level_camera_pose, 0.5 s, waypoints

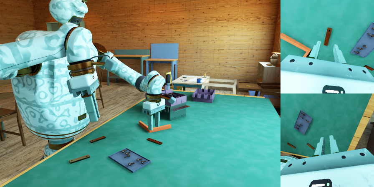R -132 193 547, 18 98 1, 2 1 -100, 17. L 58 366 885, -1 100 0, -65 0 -76, 40. Base. Camera 445, 0 23 97, 100 1 0
R467548387518598501502501400017 L514591471499600500435500424040 B500500500

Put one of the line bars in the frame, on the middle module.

L515608471499600499435499424040
